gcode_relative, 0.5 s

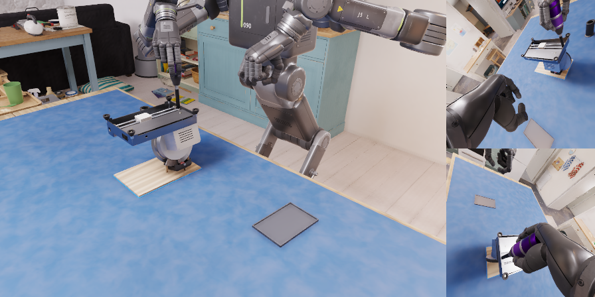R 423 -4 305, -2 4 -100, 62 78 2, 28, tips 14 28 124, 24 71 126, 6 71 125, -10 43 56, -22 41 51. L 401 297 322, 0 0 -100, -82 57 0, 3, tips 18 -33 106, 18 -60 108, 7 -43 74, -10 -40 66, -22 -39 59. Base. Camera 1058 834 621, -62 -62 -49, -71 70 0

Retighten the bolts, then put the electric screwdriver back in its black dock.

T1 G91 G1 X1.2 Y-0.7 Z1.0 A0.1 B-0.3 C8.7 S13.1
T2 G91 G1 X-0.3 Y0.1 Z0.1 A0.0 B0.0 C0.0 S3.4
